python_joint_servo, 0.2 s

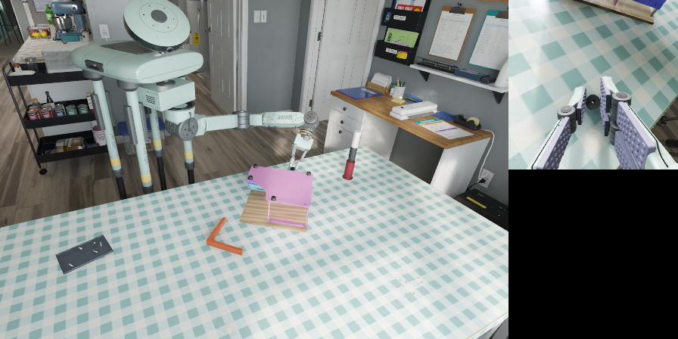R joints -83 78 77 72 57 102 65, 657 287 30, 7 -73 -68, -89 -36 29, 17. Torso joints 555. Base. Camera 1198 -884 777, -47 71 -52, 83 56 3
arm.servo_j([-1.456, 1.370, 1.335, 1.260, 0.996, 1.779, 1.142])
arm.gripper.move(0.017)
torso.move(0.555)
base.move(0.000, 0.000, 0.000)

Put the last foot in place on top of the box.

arm.servo_j([-1.457, 1.406, 1.336, 1.296, 0.985, 1.769, 1.114])
arm.gripper.move(0.008)
torso.move(0.556)
